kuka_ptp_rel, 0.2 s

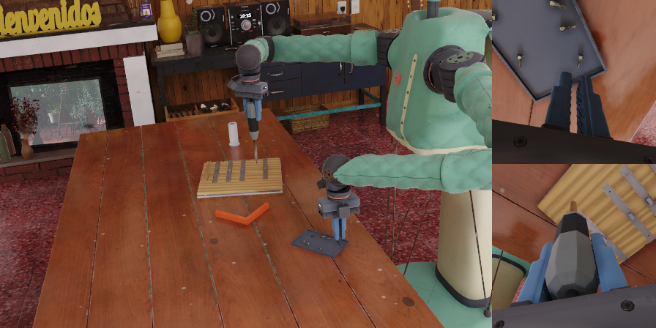R joints 88 41 -79 117 92 -99 31, 668 -99 1042, 0 0 -100, 71 -71 -1, 34. L joints 75 77 -96 131 -108 77 -31, 526 376 802, 0 0 -100, -100 -3 0, 8. Torso joints 637. Camera 1000 1741 1659, -14 -91 -39, -98 19 -8

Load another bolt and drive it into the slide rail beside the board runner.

R: PTP_REL {A1 -0.91, A2 3.10, A3 0.04, A4 -1.22, A5 -0.99, A6 0.33, A7 -4.46}
R: GRIP(0.0)
L: PTP_REL {A1 -0.12, A2 0.02, A3 0.05, A4 -0.03, A5 -0.05, A6 -0.06, A7 -0.04}
L: GRIP(8.8)
